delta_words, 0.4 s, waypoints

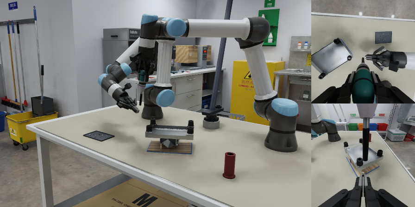R -107 344 1406, 67 47 -57, -65 0 -76, 2. L -61 168 1358, -12 99 11, -75 -16 64, 35. Camera 503, 0 22 98, 100 0 0

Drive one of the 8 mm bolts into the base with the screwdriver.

R right 0 tipaway 0 close 2 L left 3 down 13 away 1 tipaway 3 tipleft 3 close 10
